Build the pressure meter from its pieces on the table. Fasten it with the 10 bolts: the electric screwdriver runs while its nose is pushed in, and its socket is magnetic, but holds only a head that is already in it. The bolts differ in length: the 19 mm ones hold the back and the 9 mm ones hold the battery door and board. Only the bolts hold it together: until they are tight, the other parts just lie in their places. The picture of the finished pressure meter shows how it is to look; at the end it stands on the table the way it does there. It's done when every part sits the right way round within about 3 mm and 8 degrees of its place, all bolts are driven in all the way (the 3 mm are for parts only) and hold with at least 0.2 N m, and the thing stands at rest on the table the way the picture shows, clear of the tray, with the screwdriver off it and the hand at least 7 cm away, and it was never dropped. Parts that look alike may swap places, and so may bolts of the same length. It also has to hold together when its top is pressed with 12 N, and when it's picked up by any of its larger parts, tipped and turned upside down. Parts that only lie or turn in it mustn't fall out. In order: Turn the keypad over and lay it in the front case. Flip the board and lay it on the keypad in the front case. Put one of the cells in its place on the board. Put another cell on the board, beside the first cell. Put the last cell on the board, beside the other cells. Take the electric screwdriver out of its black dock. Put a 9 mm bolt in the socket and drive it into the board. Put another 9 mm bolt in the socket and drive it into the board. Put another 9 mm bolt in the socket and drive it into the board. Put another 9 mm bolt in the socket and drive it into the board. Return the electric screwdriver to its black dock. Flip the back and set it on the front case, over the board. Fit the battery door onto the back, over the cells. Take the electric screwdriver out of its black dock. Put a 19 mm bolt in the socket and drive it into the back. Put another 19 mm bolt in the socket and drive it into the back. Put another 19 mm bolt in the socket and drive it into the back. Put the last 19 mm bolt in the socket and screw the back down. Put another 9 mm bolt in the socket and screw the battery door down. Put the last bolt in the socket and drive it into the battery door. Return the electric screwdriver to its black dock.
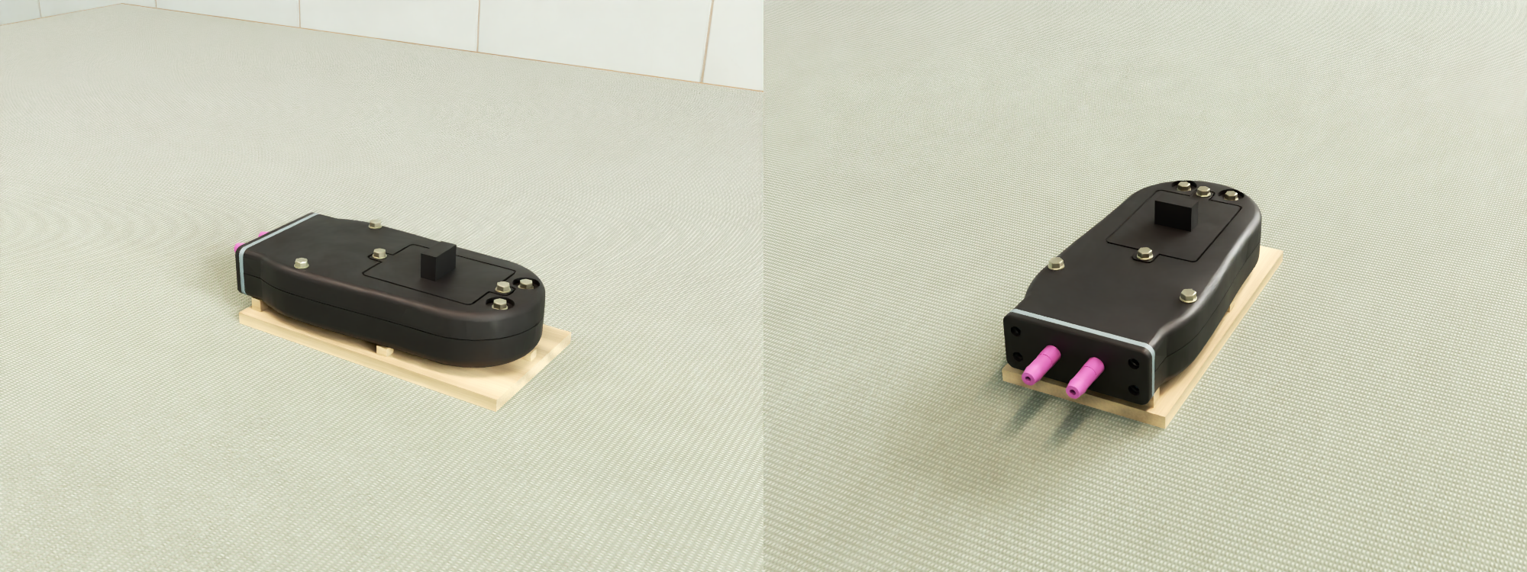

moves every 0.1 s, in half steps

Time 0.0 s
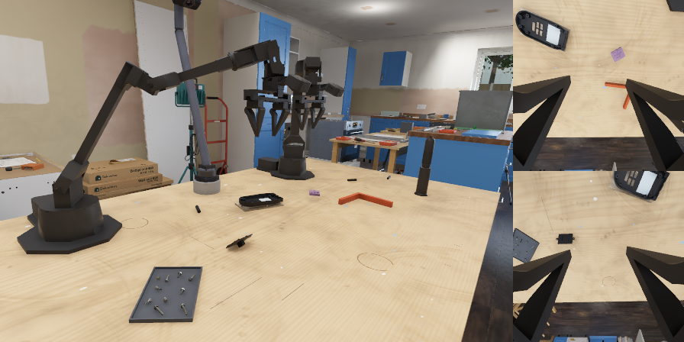C514 R513525445498600499566502575066 L551524506500600501567499575066

R496480499500500494500 L500488500497500500500
hold
hold
hold
L500488500
hold
hold
hold
hold
hold
hold
hold
hold
hold
hold
hold
hold
hold
hold
R497478500
hold
hold
hold
hold
hold
hold
hold
hold
hold
hold
hold
hold
hold
hold
L500488500494500500500
L500486500
hold
hold
hold
hold
hold
hold
hold
hold
hold
hold
hold
hold
hold
hold
hold
hold
hold
hold
hold
hold
hold
hold
hold
hold
hold
hold
hold
hold
hold
hold
hold
hold
hold
hold
hold
hold
hold
hold
hold
R496478499
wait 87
R496478499
hold
hold
E502500
E519498
E548494
E579490
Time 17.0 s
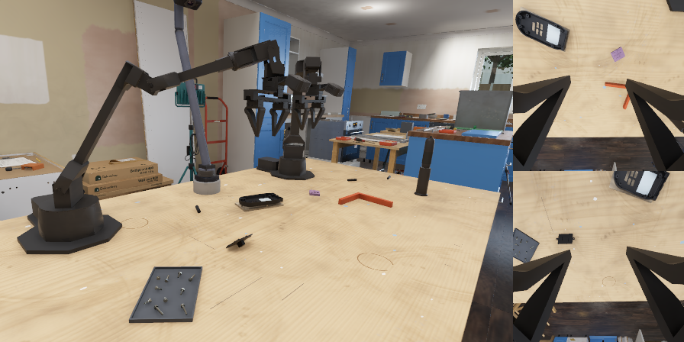C514 R513525445498600499566502575066 L551524506500600501567499575066

E597488
E594488
E569491
hold
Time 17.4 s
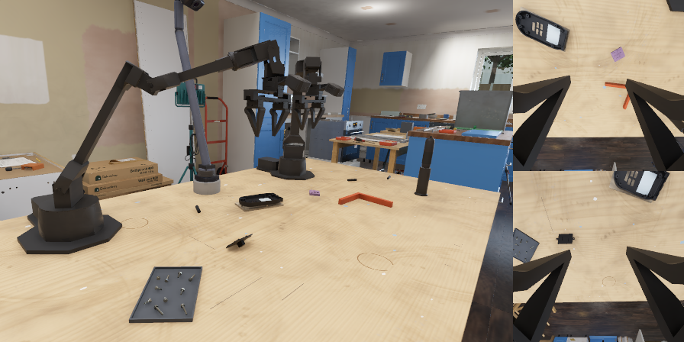C514 R513525445498600499566502575066 L551524506500600501567499575066

hold
hold
hold
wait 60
E492500
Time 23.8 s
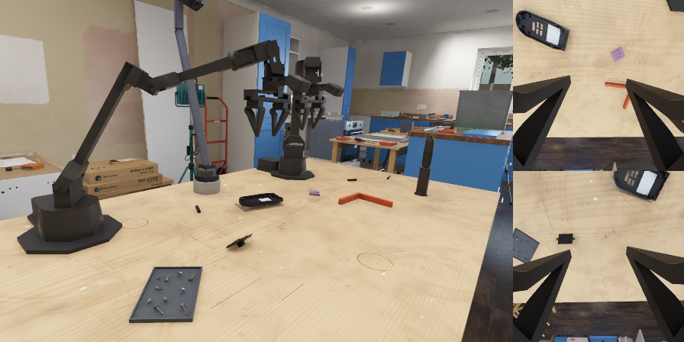C514 R513525445498600499566502575066 L551524506500600501567499575066

E470500
E438500
E405500
E379500
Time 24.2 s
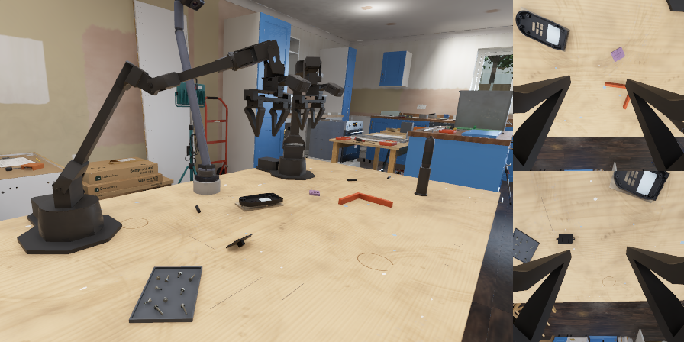C514 R513525445498600499566502575066 L551524506500600501567499575066

E367500
L500488503 E369500
E386500
E416500
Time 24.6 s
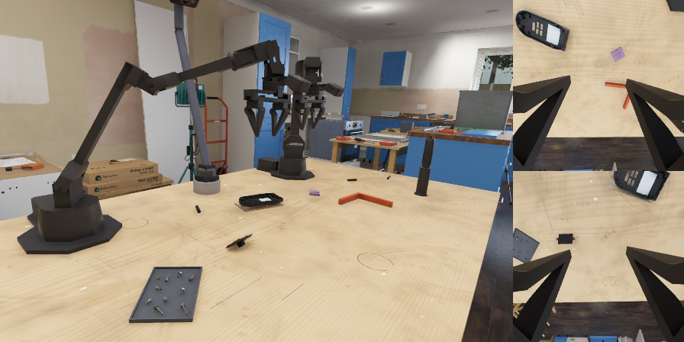C514 R513525445498600499566502575066 L551524506500600501567499575066

E451500
hold
hold
hold
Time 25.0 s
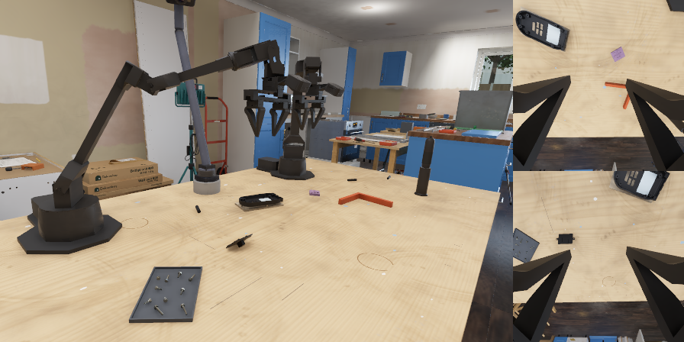C514 R513525445498600499566502575066 L551524506500600501567499575066

hold
hold
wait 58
E510500
E535500
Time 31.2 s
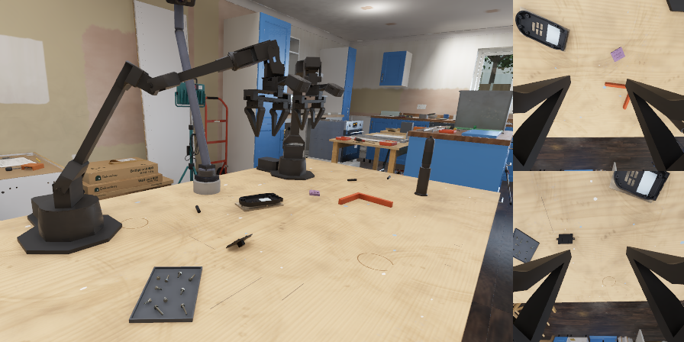C514 R513525445498600499566502575066 L551524506500600501567499575066

E566500
E589500
E593500
E576500
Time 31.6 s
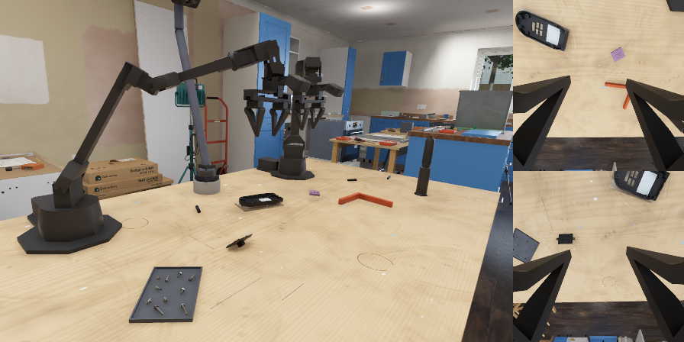C514 R513525445498600499566502575066 L551524506500600501567499575066

hold
hold
hold
hold
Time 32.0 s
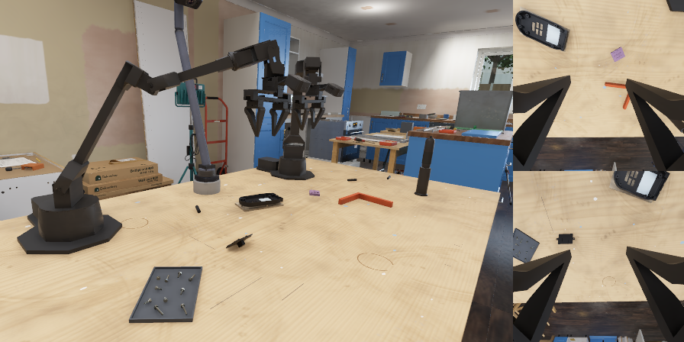C514 R513525445498600499566502575066 L551524506500600501567499575066

hold
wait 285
R496478498502500493484 L501486501496500501490
R493478504506498495500 L505490503494496500500
R487478512514496495500 L511498506492492500500
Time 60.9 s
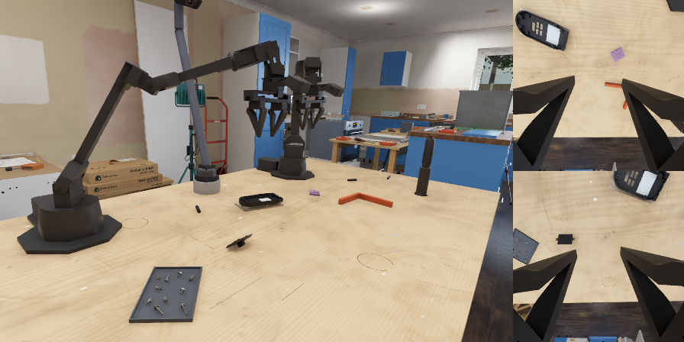C514 R513525445498600500566501575050 L551524506500600501566499575056

R480484526528494499500 L522516507489482502500
R474492542544494501500 L535536512486472502500
R465496560561496505500 L546556515483462502500
R459498577576498510500 L554578521484456501500
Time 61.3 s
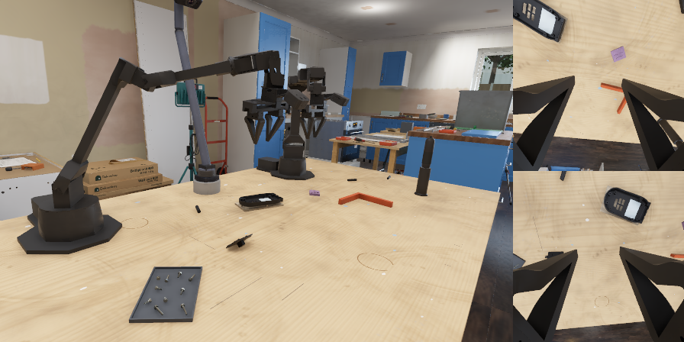C514 R510530452491597522564489576050 L556533507500600497555502584056

R457492584586506512500 L557594527487452501500
R460478584591516512500 L558604534491452502500
R469464576591526512500 L553614541496454504500
R479450567590534511500 L545624548500458503500
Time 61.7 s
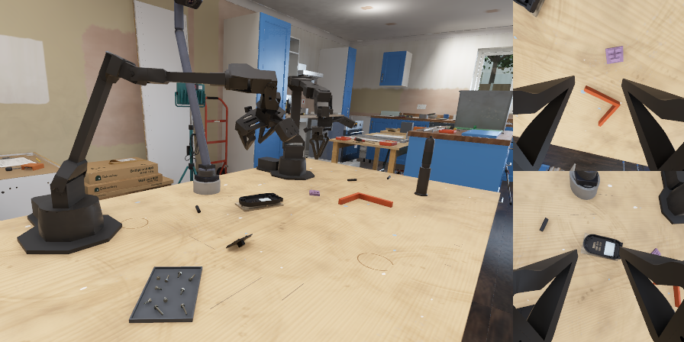C514 R505533465485575564573465559050 L565552512499600496532504595056

R490440552586544512500 L537620547503462503500
R502436536583550512500 L529612547504466502500
R512434516577556514500 L522598539504474502500
R521436497571560514500 L514582531504482502500
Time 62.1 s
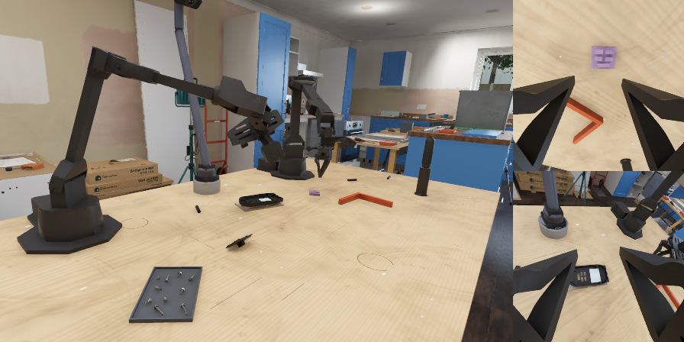C514 R506529471499540592588457520050 L569569519499600498515502599056

R530442479567566515500 L509560519
R535448461564570518500 L505542512500494500500
R539458441560574522500 L503520503497496500500
R540468424557576524500 L501502499496498498500
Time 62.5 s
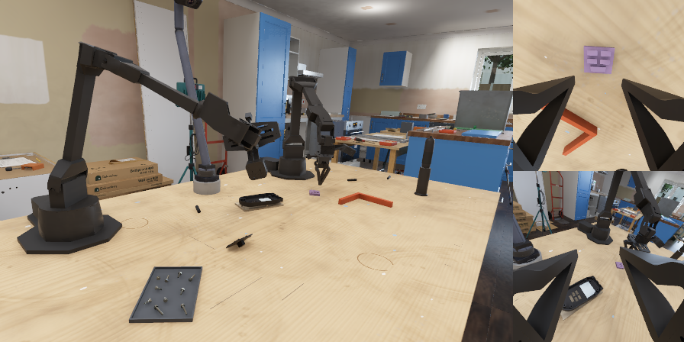C514 R512527466530511595592471474050 L569575520499600498513502599056

R536480414551574524500 L502492496
R528490411544570522500
R520494420533558519500
R511492434525544513500
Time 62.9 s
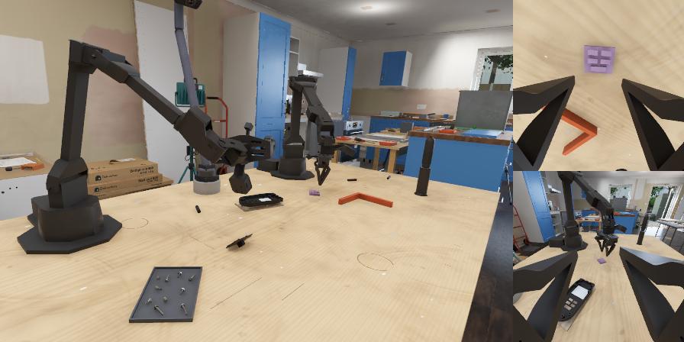C514 R517530453561499579579495439050 L570575520499600498512502599056

R505488458515528505500
R503484476508516500500
hold
R499476496
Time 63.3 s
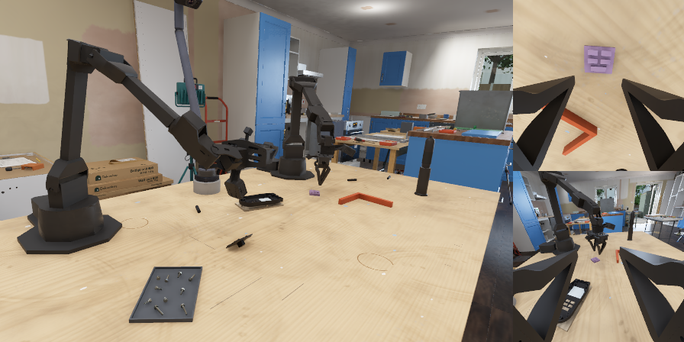C514 R518532449568498574574501432050 L570575520499600498512502599056

hold
hold
R496476498500500494500
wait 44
L497496497497500500500
L486510499499500501500
L476524503501500501500
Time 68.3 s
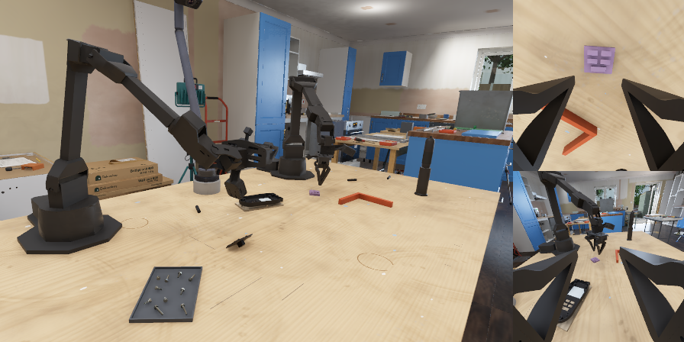C514 R518532449568498573573501432050 L569576520499600498512502599056

L469538504
L470544505
L480544505501500501500
L489534502499500501500
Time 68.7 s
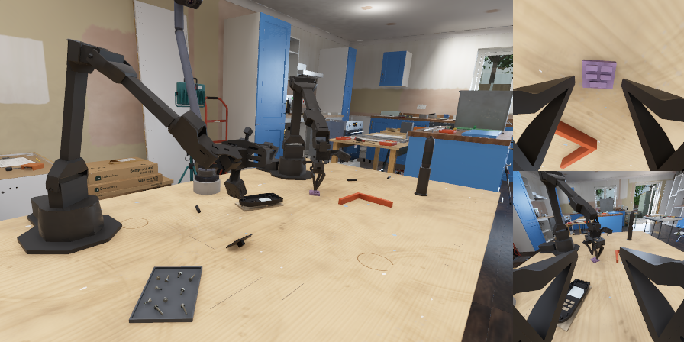C514 R518532449568498573573501432050 L565581521498600499512501599056

L495516497
L499502493496500501500
L499496493
hold
hold
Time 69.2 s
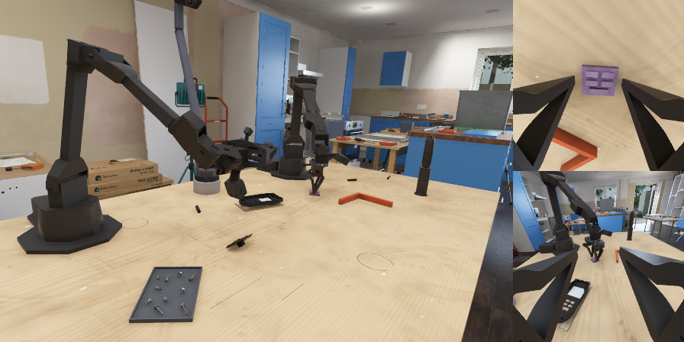C514 R518532449568498573573501432050 L565584521498600498512502599056

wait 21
L500500497499500499500
L500508500
L500512503500500497500
L498516504
L498514504
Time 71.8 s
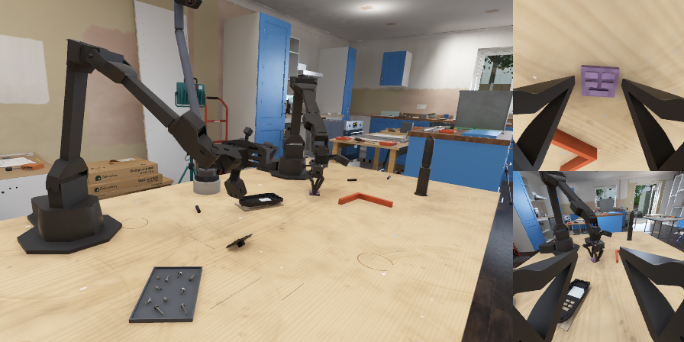C514 R518532449568498573573501432050 L565585521498600498512502599056

hold
L499500499
L500492494497500500500
L500490494497500500493
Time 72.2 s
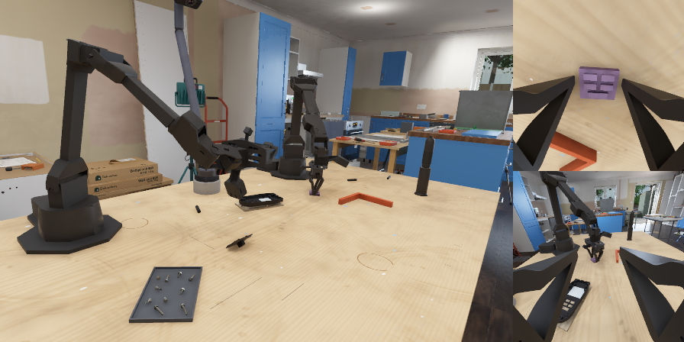C514 R518532449568498573573501432050 L565586521499600499512502599056

hold
L502488493496500498493
L502488493496500498493
L502488493496500498493
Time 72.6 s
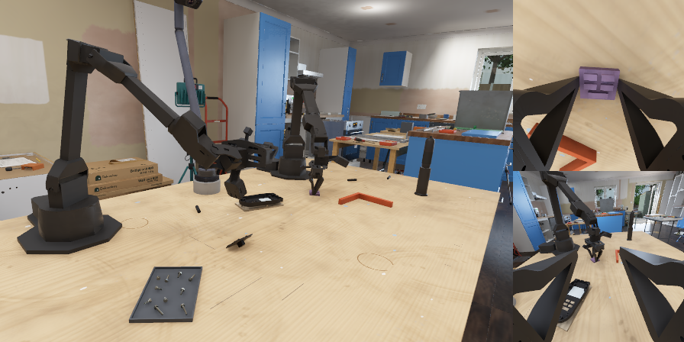C514 R518532449568498573573501432050 L565586521499600499512501599043

L502490493496500498493
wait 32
L500484492
L499474487493500498500
L499462484492500500500
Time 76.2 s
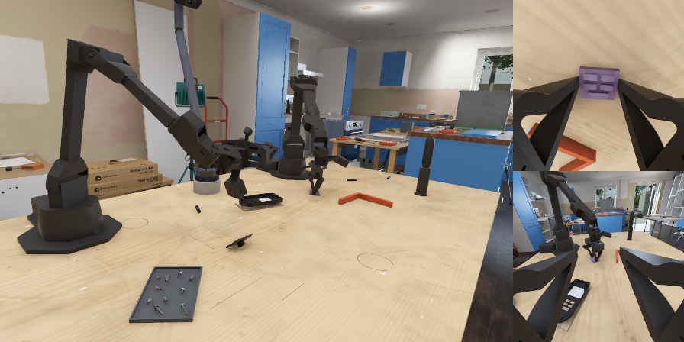C514 R518532449568498573573501432050 L565586521499600499512501599043

L501448483
L498434480
L493422480490496504500
L480416478488488511500
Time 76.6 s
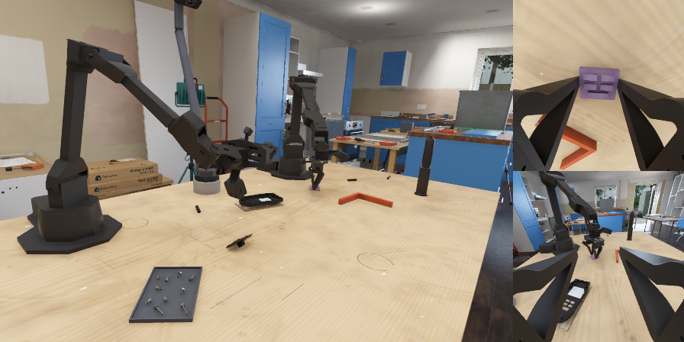C514 R518532449568498573573501432050 L564580521498600499511501599043

L461414471486476520500
L440422463487462530500
L419438454490450543500
L404450446493440555500
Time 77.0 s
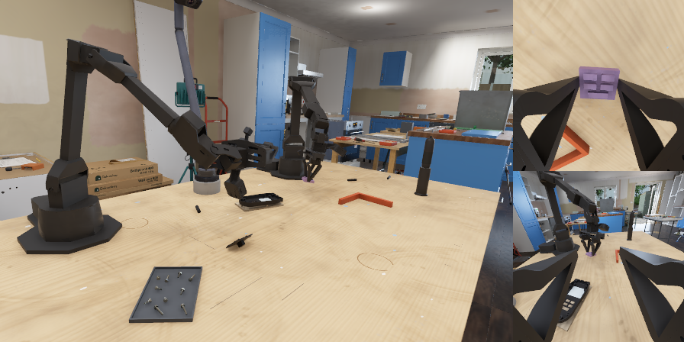C514 R518532449568498573573501432050 L555572517481598494489504599043

L397450436494436562500
L398448428496432565500
L401442422500432567500
L407434420503432570500
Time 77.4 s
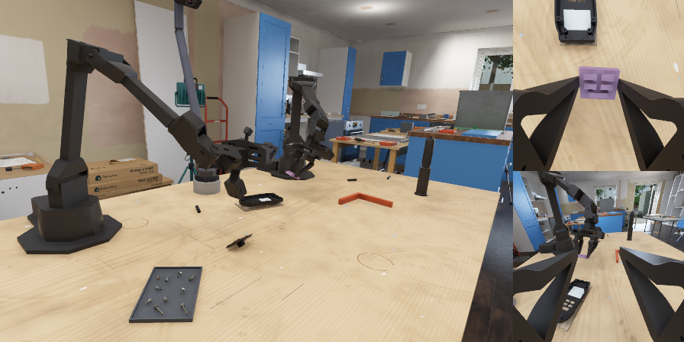C514 R518532449568498573573501432050 L540565508454587482454493589043

L414424416504434571500
L423420416507436571500
L433418415511438573500
L442418415514440573500
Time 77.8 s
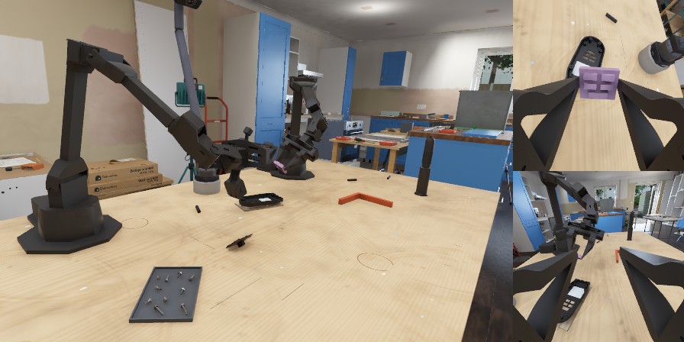C514 R518532449568498573573501432050 L529556498435569469435470570043

L451422412518442575500
L460426410520444576500
L470430409523446576500
L482432408524448578500
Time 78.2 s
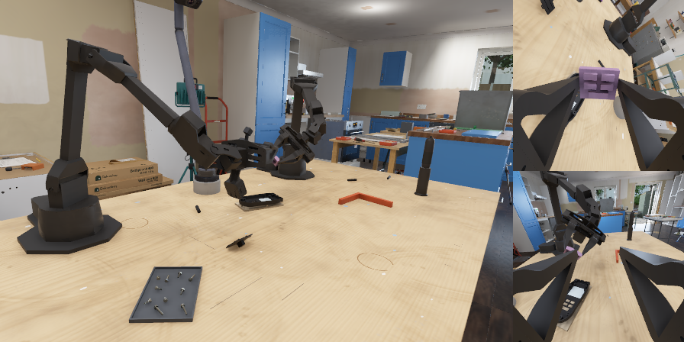C514 R518532449568498573573501432050 L522545484423543452438433540043

L494434409525450579500
L505436410525450582500
L514438410525452582500
L520442415524456578500
